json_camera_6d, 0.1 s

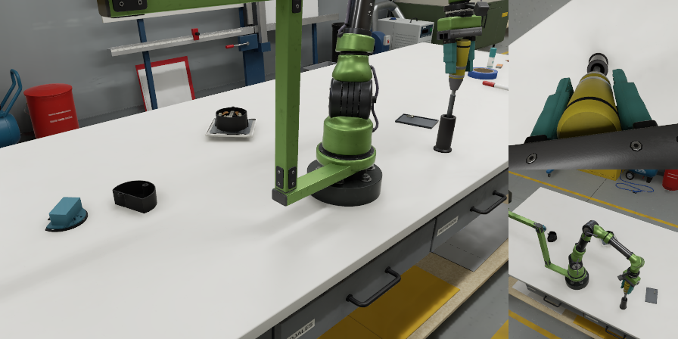R 515 -256 1136, 10 97 23, -94 17 -29, 41. Camera 1269, -2 -90 -44
{"arm": {"position": [0.515, -0.256, 1.136], "rotation": [0.320, 0.186, -0.929, -0.942, 0.166, -0.291], "gripper": 0.041}}

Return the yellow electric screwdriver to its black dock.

{"arm": {"position": [0.515, -0.228, 1.150], "rotation": [0.320, 0.186, -0.929, -0.942, 0.166, -0.291], "gripper": 0.032}}
